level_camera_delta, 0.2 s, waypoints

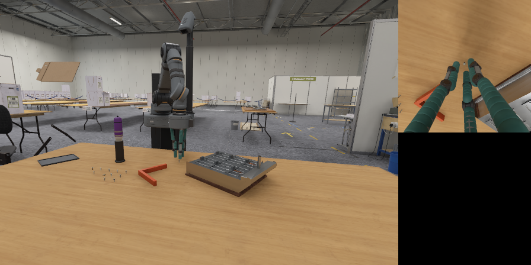R -90 287 887, 0 100 0, 67 0 74, 24. Base. Camera 1086, 0 19 98, 100 -2 0

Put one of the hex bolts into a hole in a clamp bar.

R499511499500500500491 B500501500
